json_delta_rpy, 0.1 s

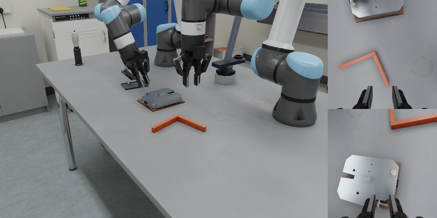R 454 -9 102, -27 31 -91, 96 18 -22, 22. L 408 241 171, 0 0 -100, -98 17 0, 31. Camera 982 944 498, -50 -75 -44, -83 55 -1

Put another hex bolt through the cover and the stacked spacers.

{"right": {"position": {"x": -0.9, "y": -6.9, "z": -0.2}, "rotation": {"roll": -1.1, "pitch": 2.2, "yaw": -3.4}}, "left": {"grip": 0.38}}
